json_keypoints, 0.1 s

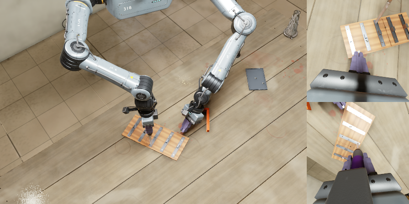R 507 -122 173, 0 0 -100, 98 -18 0, 33. L 507 47 64, 19 -49 -85, -94 -33 -2, 2. Base. Camera 1356 -250 1563, -57 11 -81, 28 96 -7
{"right": {"points": [507.2, -122.0, 292.9, 480.9, -117.0, 172.9, 533.5, -126.4, 172.8]}, "left": {"points": [484.6, 105.5, 166.5, 497.1, 43.1, 64.2, 517.7, 50.3, 64.6]}, "base": [0.0, 0.0, 0.000]}

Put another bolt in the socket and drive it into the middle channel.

{"right": {"points": [506.8, -122.0, 292.1, 497.5, -119.8, 172.1, 517.2, -123.3, 172.1]}, "left": {"points": [499.8, 76.7, 161.4, 516.2, 6.8, 64.7, 535.0, 13.6, 65.1]}, "base": [0.1, 0.0, 0.000]}
